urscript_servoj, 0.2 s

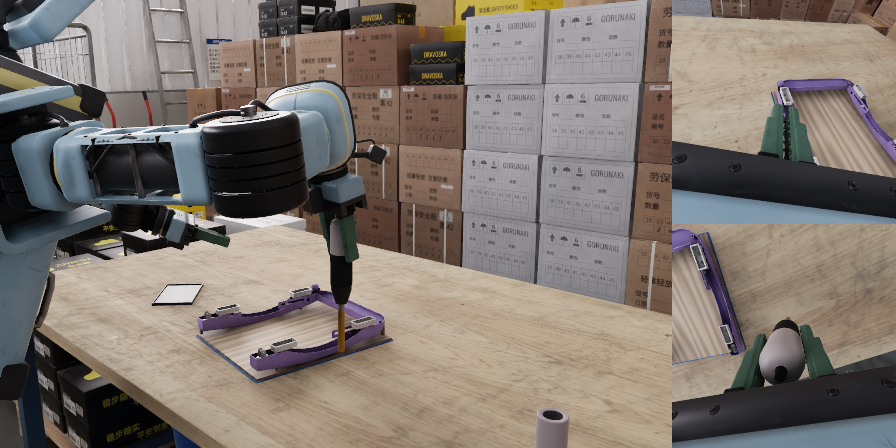R joints 123 78 -95 121 86 -87 51, 435 -393 258, 21 -2 -98, -15 -99 -1, 35. L joints 115 38 -126 123 -10 -53 -70, 527 77 177, 80 -46 -39, -50 -86 0, 4. Torso joints 445. Base. Camera -234 -1089 514, 67 71 -22, 72 -69 -2
servoj([2.1475, 1.3678, -1.6495, 2.1086, 1.4998, -1.5117, 0.8953]) # right
rq_move(173) # right
servoj([2.0063, 0.6570, -2.1938, 2.1496, -0.1795, -0.9312, -1.2200]) # left
rq_move(246) # left
set_torso([0.445])
set_base([0.000, 0.000, 0.0000])

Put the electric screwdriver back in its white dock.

servoj([2.1409, 1.4391, -1.6179, 2.0077, 1.5149, -1.5281, 0.7230]) # right
rq_move(255) # right
rq_move(239) # left
set_base([0.000, 0.000, 0.0001])
